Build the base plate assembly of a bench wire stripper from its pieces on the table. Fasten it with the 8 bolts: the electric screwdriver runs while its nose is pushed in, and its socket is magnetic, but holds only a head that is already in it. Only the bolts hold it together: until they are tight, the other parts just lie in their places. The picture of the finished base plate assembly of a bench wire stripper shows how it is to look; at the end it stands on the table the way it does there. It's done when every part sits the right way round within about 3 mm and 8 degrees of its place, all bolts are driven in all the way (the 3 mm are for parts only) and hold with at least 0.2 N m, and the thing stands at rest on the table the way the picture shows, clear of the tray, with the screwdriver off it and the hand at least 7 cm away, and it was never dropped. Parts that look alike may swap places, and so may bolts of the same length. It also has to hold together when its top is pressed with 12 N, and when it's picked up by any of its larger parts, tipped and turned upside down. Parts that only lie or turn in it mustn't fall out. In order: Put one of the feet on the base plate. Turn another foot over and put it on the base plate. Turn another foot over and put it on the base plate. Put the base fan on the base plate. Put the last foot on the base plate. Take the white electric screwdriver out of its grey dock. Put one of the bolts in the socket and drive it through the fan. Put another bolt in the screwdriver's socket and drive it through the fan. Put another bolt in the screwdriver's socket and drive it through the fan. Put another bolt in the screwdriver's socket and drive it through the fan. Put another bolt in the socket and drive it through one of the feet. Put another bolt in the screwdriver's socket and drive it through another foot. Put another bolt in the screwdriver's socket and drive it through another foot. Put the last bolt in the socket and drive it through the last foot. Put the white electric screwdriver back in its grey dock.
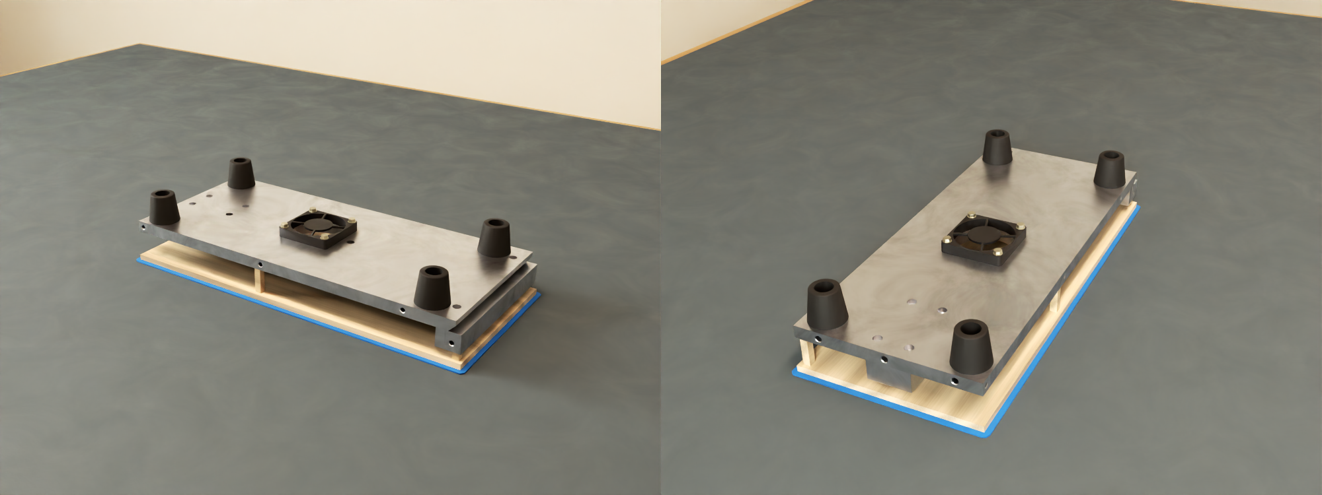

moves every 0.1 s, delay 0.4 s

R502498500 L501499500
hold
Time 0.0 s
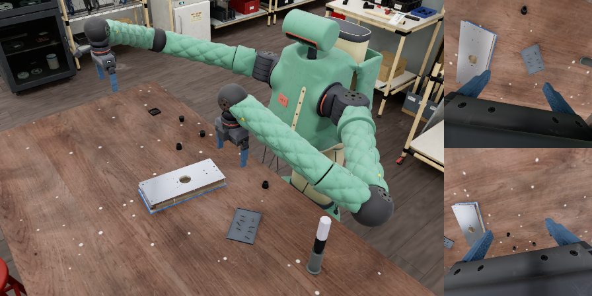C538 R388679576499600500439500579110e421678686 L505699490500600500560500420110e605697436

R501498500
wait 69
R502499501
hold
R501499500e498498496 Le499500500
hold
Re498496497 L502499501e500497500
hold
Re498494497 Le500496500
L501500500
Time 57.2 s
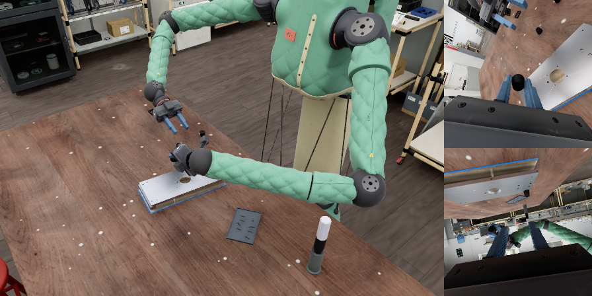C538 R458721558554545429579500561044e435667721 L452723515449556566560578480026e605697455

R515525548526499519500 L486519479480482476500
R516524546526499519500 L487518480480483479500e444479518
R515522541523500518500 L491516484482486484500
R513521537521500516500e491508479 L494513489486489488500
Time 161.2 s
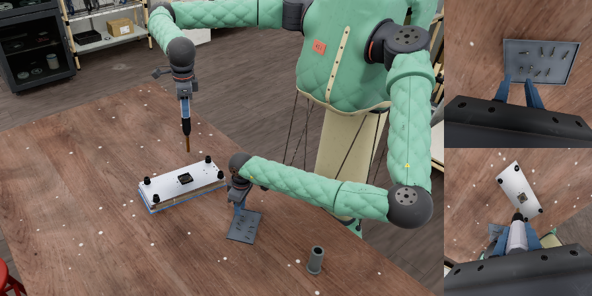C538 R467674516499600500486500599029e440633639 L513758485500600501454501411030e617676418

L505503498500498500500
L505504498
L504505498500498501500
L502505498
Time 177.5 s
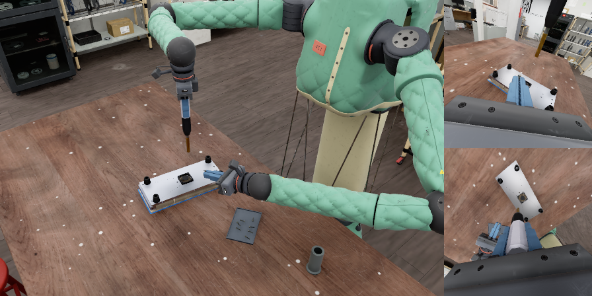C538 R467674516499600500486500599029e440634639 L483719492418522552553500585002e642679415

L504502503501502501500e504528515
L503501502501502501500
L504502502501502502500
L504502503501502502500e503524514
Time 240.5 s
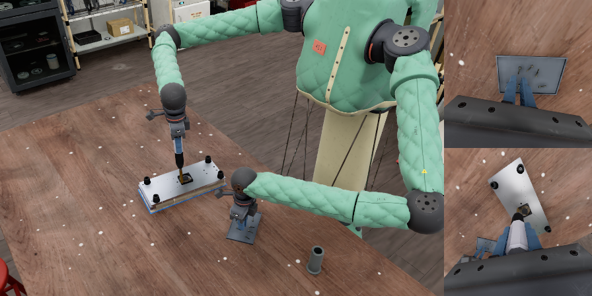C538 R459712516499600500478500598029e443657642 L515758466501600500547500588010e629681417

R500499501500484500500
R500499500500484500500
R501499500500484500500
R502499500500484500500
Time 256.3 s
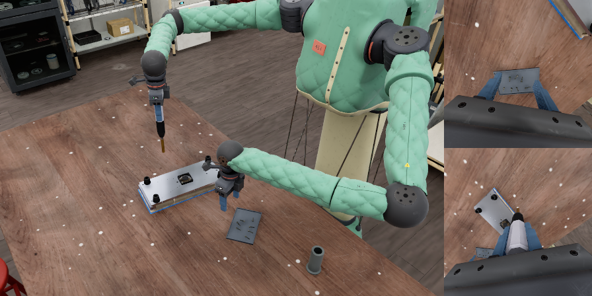C538 R438697547498600499493501600029e446651672 L502742480501600499560500580066e615677418

R491494516 L468499534500512501500
R497496507 L467499535500512501500
L466499537500512500500
L468500536500511500500
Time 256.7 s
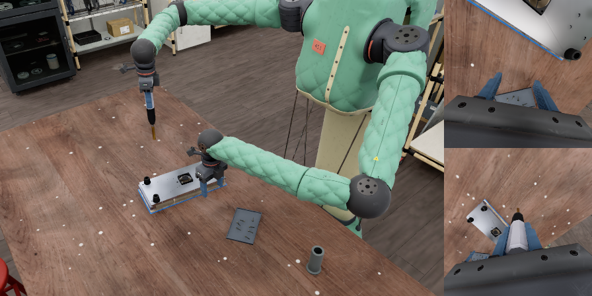C538 R427694564498600499493501600029e451647688 L487742496501600499573500568066e595678427

L470501535501511501500
L476504529500509501500
L483506521500506501500
L491506512500504501500
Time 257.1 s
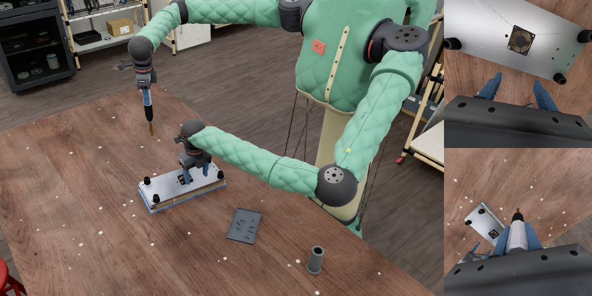C538 R425693567498600499493501600029e452646691 L472742511501600499584500554066e577678437

L497505505
L500503502
hold
hold
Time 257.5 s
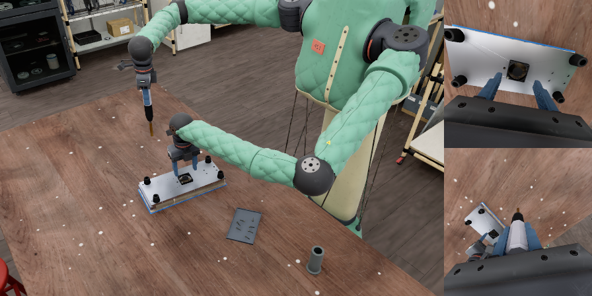C538 R425693567498600499493501600029e452646691 L462745523500600500590500544066e564678448

hold
hold
hold
hold
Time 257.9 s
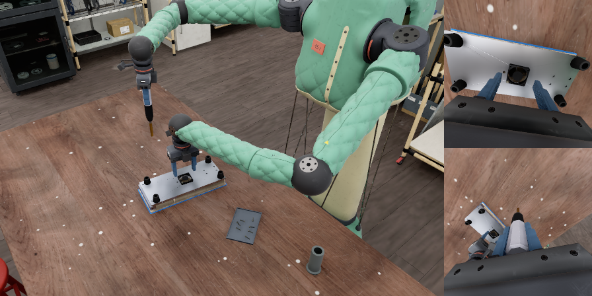C538 R425693567498600499493501600029e452646691 L461747524500600499590500543066e563679449

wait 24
L501499500
L501502499
L501505498501500500500
L501509497
L501511497
L501511498
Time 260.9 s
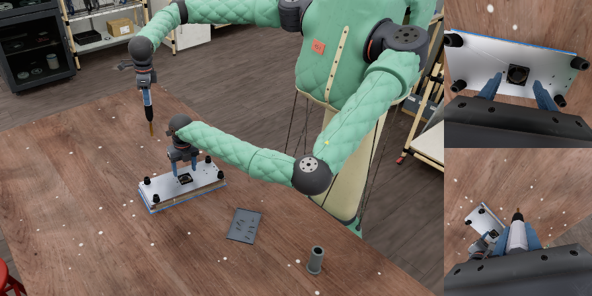C538 R425693567498600499493501600029e452646691 L461747524500600499590500543066e563679449

L501509499500499500500
L501506500
L501502500
hold
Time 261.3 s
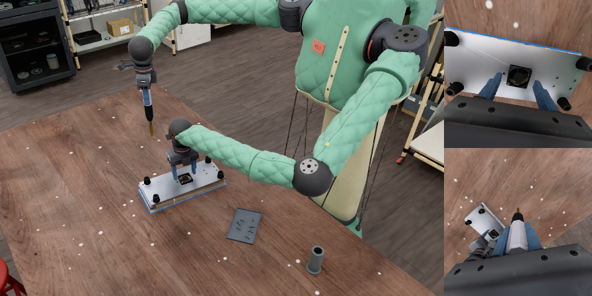C538 R425693567498600499493501600029e452646691 L461751523500600500590500543066e564681449

L501498499500500500460
L501498500500500500460
L501498500500500500460
L498498499500500501490
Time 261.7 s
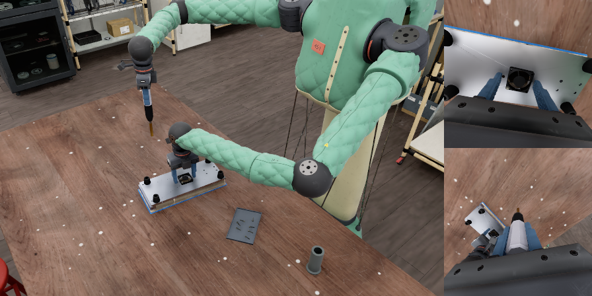C538 R425693567498600499493501600029e452646691 L461754522500600500590499543066e564683450

L499498499500500501490
L499498499500500501490
R501497500
hold
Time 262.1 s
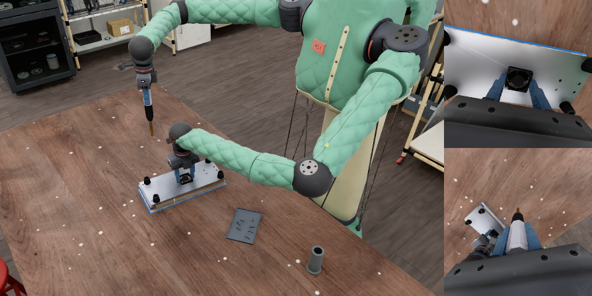C538 R426693567498600499493501600029e452646691 L461754523501600500590499543049e564683450

hold
hold
hold
hold
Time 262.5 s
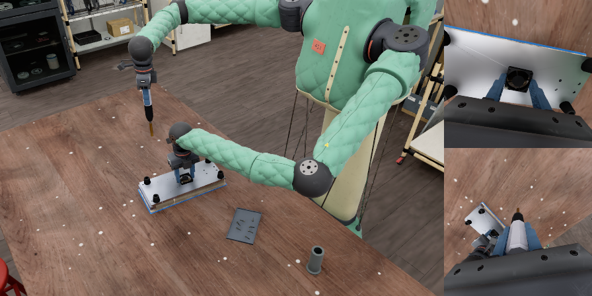C538 R425693567498600499493501600029e452646691 L461754523501600500590499543049e564683450

hold
hold
hold
hold
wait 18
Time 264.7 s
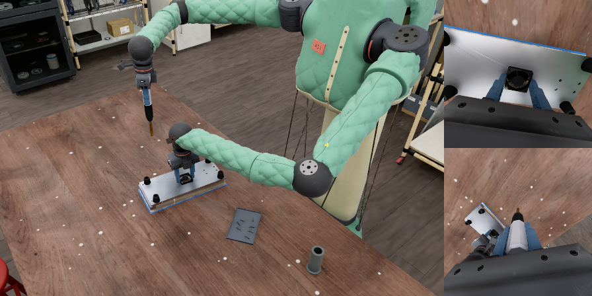C538 R425693567498600499493501600029e452646691 L461754523501600501590499543049e564683450

hold
hold
hold
hold
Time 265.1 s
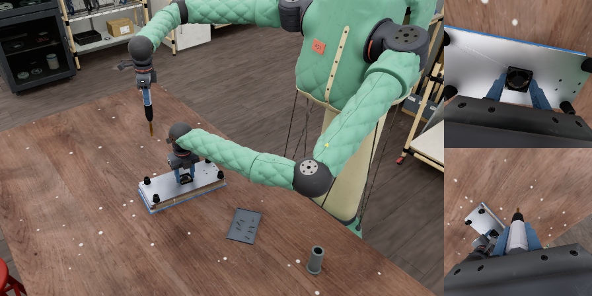C538 R425693567498600499493501600029e452646691 L461754523501600501590499543049e564683450

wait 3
L498498499499499501500
L498499499499498501500
hold
L498499500500496501500
hold
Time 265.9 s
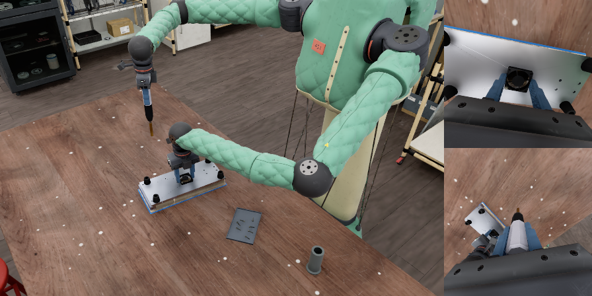C538 R425693567498600499493501600029e452646691 L461754523501600501590499543049e564683450

L498499499500495502500
hold
L498498499500496501500
L498498499500496501500
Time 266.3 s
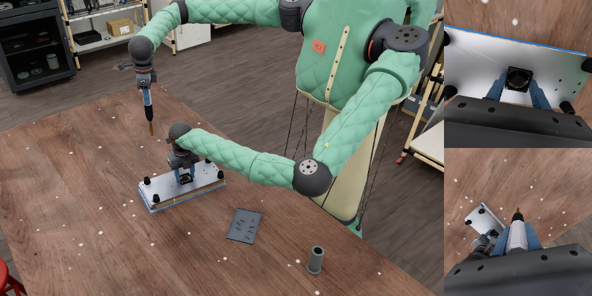C538 R425693567498600499493501600029e452646691 L461754523502600500590498543049e564683450

hold
hold
hold
hold
